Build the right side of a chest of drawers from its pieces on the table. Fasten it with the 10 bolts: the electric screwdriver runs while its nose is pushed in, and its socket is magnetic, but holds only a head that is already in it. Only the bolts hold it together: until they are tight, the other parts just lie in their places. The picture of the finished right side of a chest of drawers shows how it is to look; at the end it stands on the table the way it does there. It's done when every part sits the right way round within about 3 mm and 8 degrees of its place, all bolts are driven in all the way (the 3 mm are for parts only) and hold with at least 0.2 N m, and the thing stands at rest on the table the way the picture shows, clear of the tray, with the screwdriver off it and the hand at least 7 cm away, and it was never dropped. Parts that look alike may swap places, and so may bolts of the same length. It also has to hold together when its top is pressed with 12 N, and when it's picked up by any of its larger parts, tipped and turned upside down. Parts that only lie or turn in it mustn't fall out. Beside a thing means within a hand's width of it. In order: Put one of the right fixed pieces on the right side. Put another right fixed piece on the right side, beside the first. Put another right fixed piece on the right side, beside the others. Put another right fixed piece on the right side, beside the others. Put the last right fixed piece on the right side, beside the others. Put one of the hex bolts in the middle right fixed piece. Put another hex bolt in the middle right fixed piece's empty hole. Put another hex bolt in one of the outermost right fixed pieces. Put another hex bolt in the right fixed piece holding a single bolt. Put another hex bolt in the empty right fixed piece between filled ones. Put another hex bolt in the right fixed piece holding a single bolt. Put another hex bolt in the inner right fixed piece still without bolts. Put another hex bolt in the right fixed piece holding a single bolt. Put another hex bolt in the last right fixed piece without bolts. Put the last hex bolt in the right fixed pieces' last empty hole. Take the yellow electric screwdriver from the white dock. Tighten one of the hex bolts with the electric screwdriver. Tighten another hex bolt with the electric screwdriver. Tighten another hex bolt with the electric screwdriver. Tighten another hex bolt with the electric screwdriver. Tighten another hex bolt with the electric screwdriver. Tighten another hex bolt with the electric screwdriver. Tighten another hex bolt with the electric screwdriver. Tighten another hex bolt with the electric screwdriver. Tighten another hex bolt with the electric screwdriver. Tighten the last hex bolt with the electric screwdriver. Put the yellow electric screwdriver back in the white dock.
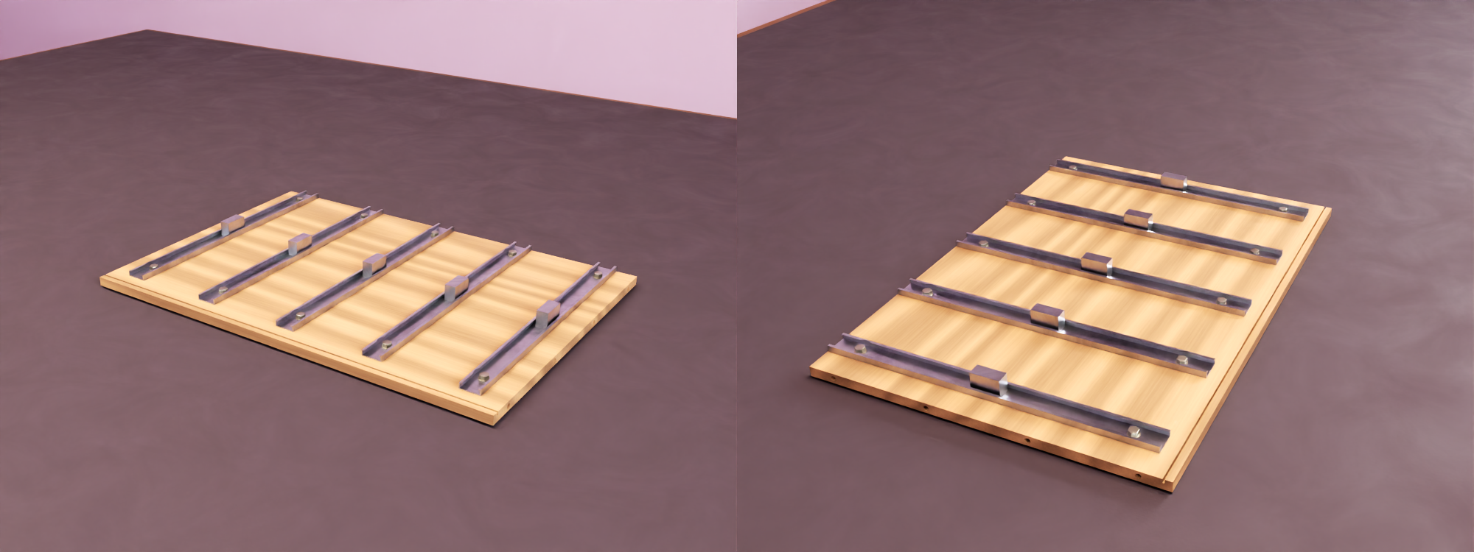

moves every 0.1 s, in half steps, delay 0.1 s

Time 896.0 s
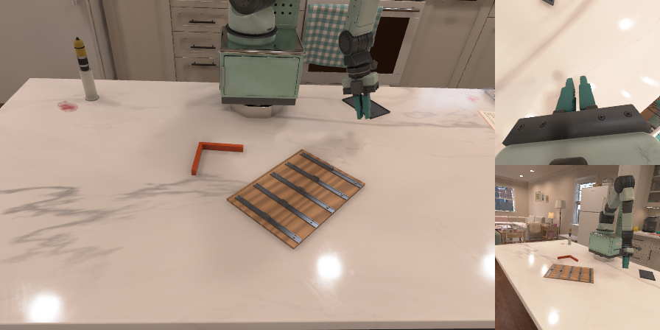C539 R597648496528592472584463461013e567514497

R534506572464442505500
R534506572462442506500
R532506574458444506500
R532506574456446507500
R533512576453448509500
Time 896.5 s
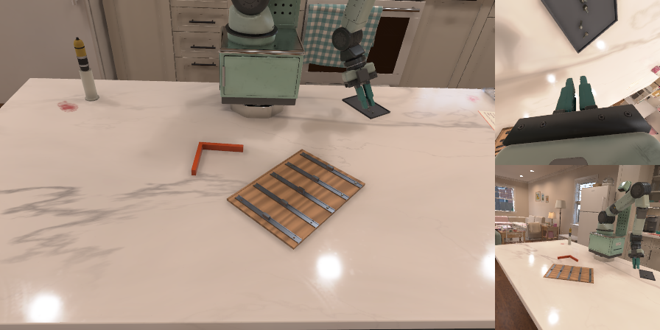C539 R606649517541581459591466524013e582520523

R534514572453452509500
R532518570455456511500
R528520561459464510500
R521518545468474506500
R512514531479482504500
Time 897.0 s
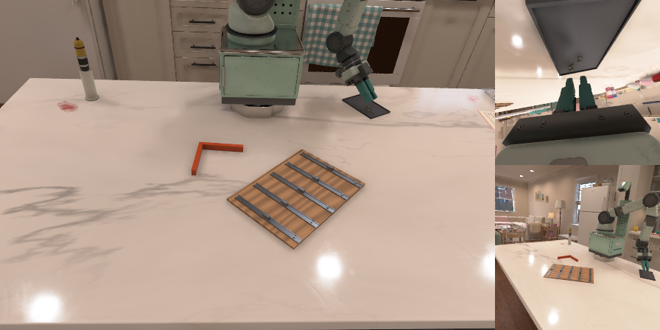C539 R615654535553567448574493567013e588532556

R505506515489490504500
R501502506496496501500
hold
hold
hold
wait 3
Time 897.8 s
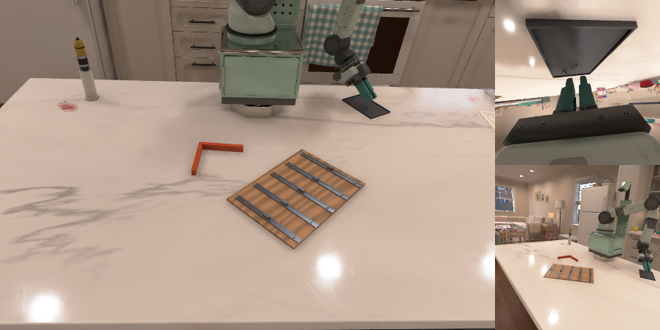C539 R616655538555564447569500572013e588536563

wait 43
R500502498500502500500
R501504496
R503508495500504500500
R503512495500504500500
R501516496500504500500
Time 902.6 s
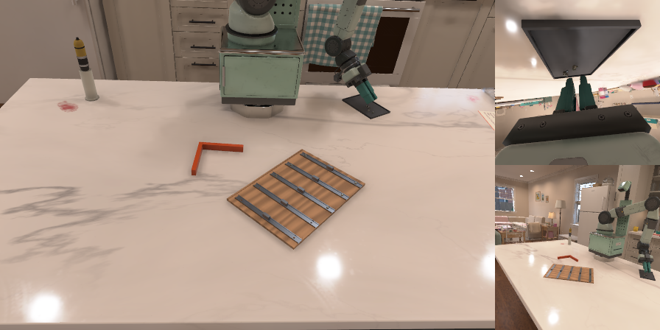C539 R616656537554564445571500570013e589537562

R501516496500504500500
R500512498
R498510498500502500500
R500508498
R500504500
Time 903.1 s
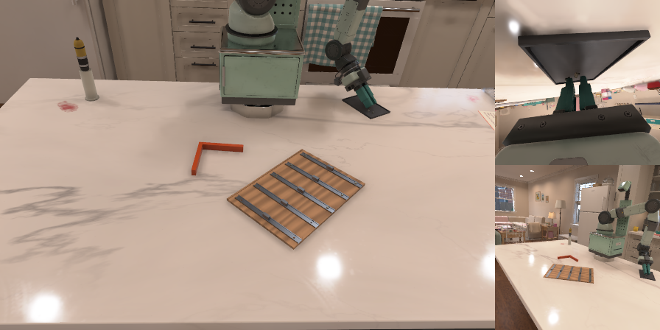C539 R616660536553564444573500568013e590541562

R500502500
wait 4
R500500500500500500495
hold
hold
hold
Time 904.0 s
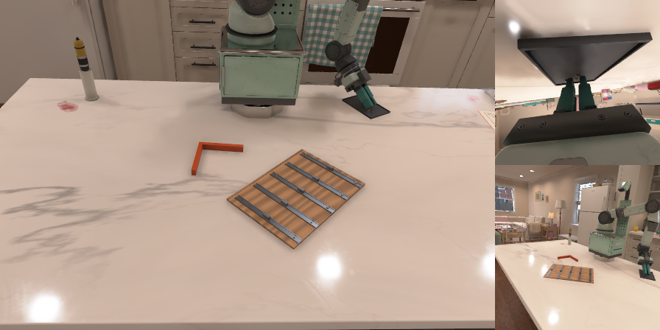C539 R616660536553564444573500568006e590541562

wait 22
R500498500502500502500
R500494500505500503500
R503492496514502509500
R504494491525504515500
R505496485536504524500
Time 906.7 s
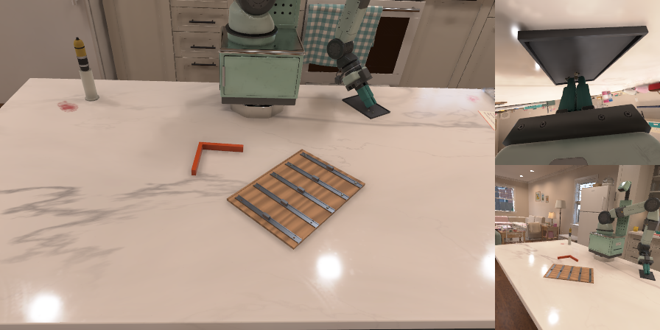C539 R617659535550569447574498568007e590538559

R508496479546506532500
R508496479547506530500
R508498483538506524500
R505502487529504520500
R505502487525504517500
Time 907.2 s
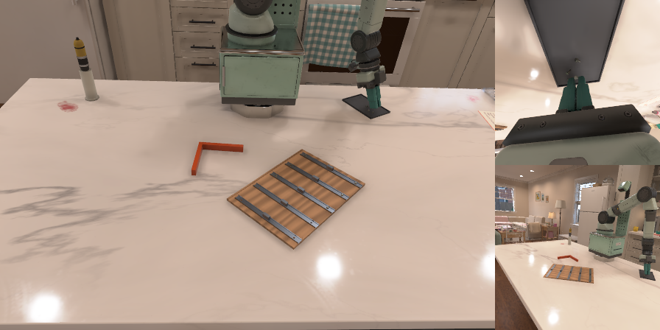C539 R618658531529593475578492562007e586524537

R502506488525504517500
R508506489527504518500
R513502488530506521500e510534588
R511498488534506525500
R504504480535506530500
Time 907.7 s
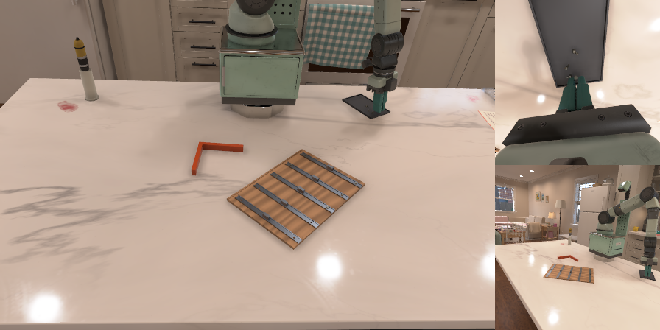C539 R621659528512599499582491557007e587527549

R502510480534506532500
R501512484531506527500
R500512492523504519500
R498510498512502511500
R500508500507502506500
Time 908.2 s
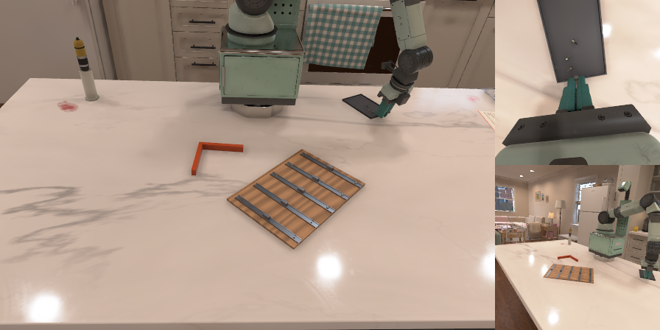C539 R621661523489596527586496550007e593539540

R502504500
R502502502
R500502502500500500506
hold
hold
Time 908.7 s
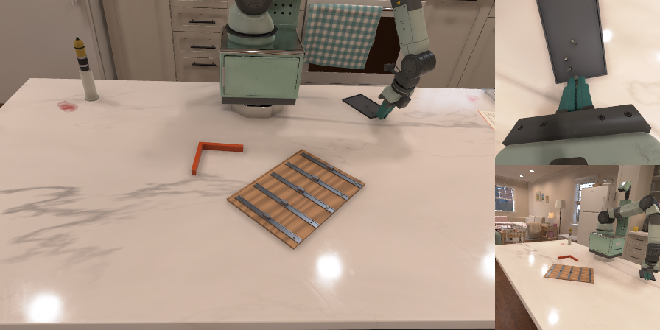C539 R621663524487594530587496549007e594541538

hold
hold
hold
hold
hold
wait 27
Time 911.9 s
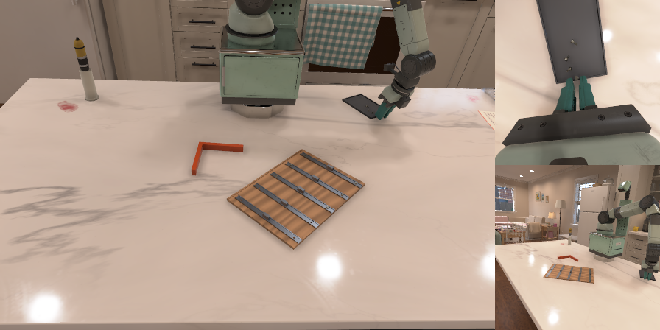C539 R621663524487594530587496549012e594541538

R500500500496494499500
R500498502493488496500
R501498504491480494500
R501496504488476491500
R499496504486474491500
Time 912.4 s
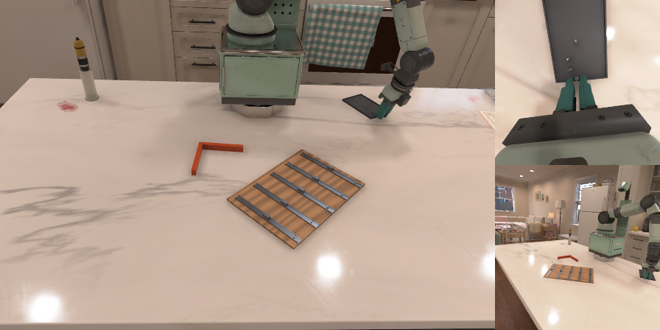C539 R621662524487596523581497559013e593540541

R497496504486472491500
R497496504486470489500e489484532
R497496505486470487500
R497498505488472487500
R497498505488474487500
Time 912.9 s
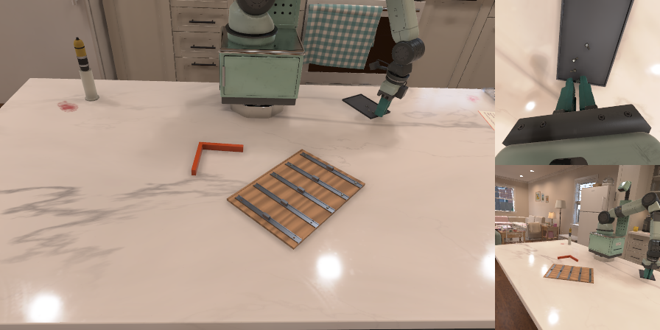C539 R621661525492599509564498577013e591535549

R497496504490476490500
R497498504492480490500
R500498502495488493500
hold
hold
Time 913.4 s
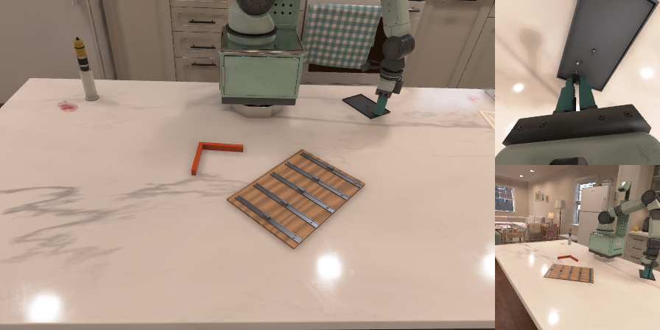C539 R620661526501600500547500588013e589531550

hold
hold
hold
hold
hold
hold
hold
hold
hold
hold
hold
hold
hold
hold
hold
hold
hold
hold
hold
hold
hold
hold
hold
hold
hold
R500500500500500500487
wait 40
R500496498
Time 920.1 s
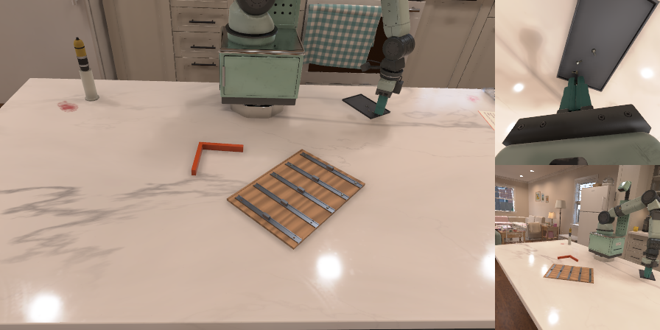C539 R620661526501600500548500588004e589531550

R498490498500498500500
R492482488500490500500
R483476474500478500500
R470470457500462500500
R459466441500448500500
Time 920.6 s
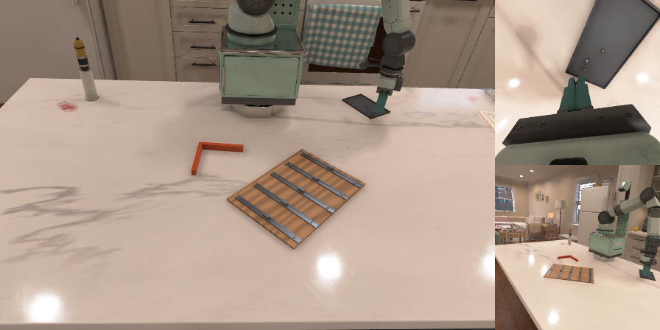C539 R618657522501600500537500593004e587527547

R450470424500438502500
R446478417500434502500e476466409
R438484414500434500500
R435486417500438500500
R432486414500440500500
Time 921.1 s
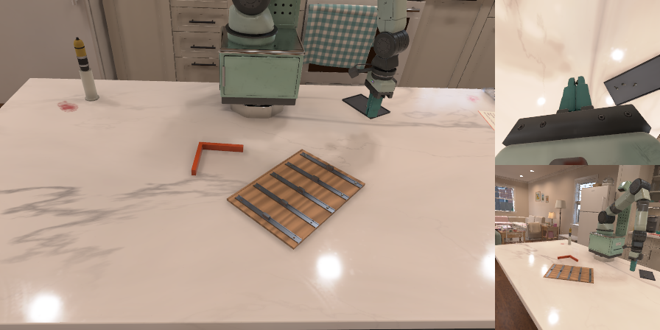C539 R604650503501600500485500599005e580516524

R430488416500442502500
R430494416500446500500
R433498419500450500500
R431500420500454500500
R426500425500456500500e448498434
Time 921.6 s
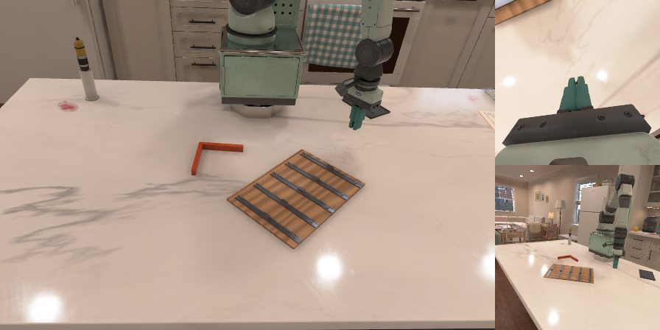C539 R584648478501600500433500574004e566512499

R425498429500460500500
R420496430498462502500
R420500432500466502500
R417506430500468500500
R415508429500472500500
